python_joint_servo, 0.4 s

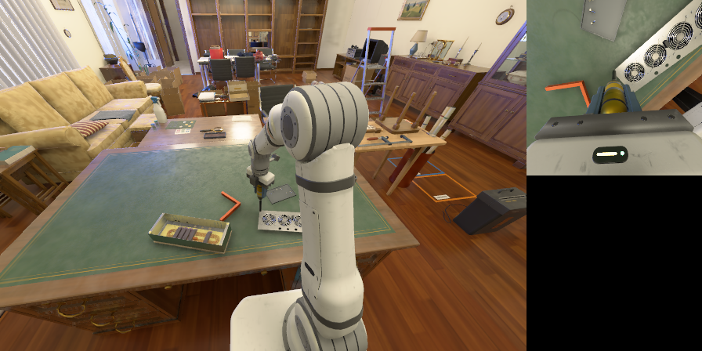R joints -11 21 113 0 47 -121, 523 89 151, 0 1 -100, -75 -67 -1, 33. Torso joints 430. Base. Camera 6 140 709, 74 -9 -66, -12 -99 0
arm.servo_j([-0.191, 0.360, 1.967, -0.002, 0.814, -2.113])
arm.gripper.move(0.033)
torso.move(0.430)
base.move(0.000, 0.000, 0.000)

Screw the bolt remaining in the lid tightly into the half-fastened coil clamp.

arm.servo_j([-0.192, 0.366, 1.968, -0.003, 0.812, -2.111])
arm.gripper.move(0.000)
